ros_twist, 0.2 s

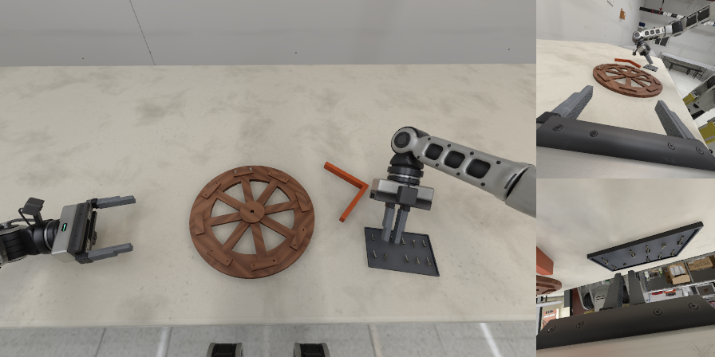R 333 -271 43, -75 18 -63, -23 -97 0, 11. L 355 309 65, 27 -96 -11, -96 -27 0, 109. Base. Head 0 53. Camera 114 0 545, 60 0 -80, 0 -100 0

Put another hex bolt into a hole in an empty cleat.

right_twist: {linear: {x: 0.000, y: 0.000, z: 0.000}, angular: {x: 0.00, y: 0.01, z: -0.02}}
right_gripper: {position: 0.011}
left_twist: {linear: {x: 0.000, y: 0.000, z: 0.000}, angular: {x: 0.00, y: 0.00, z: 0.00}}
left_gripper: {position: 0.109}
cmd_vel: {linear: {x: 0.000, y: 0.000}, angular: {z: 0.00}}
head: {pan: 0.00, tilt: 0.00}
